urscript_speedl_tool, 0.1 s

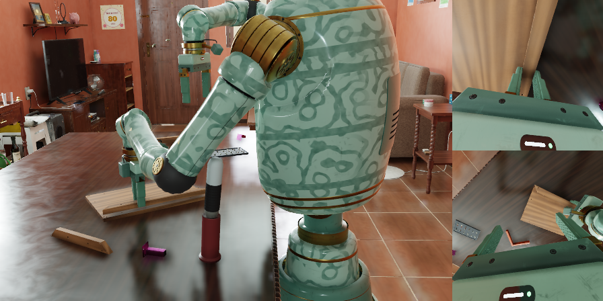R -91 188 1342, 1 100 -1, -42 -1 -91, 110. L -249 448 1186, -1 100 1, 49 1 -87, 23. Base. Camera 483, -1 26 97, 100 3 0

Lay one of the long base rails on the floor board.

speedl(in_tool([0.000, 0.000, 0.000, 0.00, 0.00, 0.00]), a=5) # right
rq_move(0) # right
speedl(in_tool([0.002, 0.002, 0.018, 0.00, 0.00, 0.00]), a=5) # left
rq_move(254) # left
set_base([0.000, 0.000, 0.00])
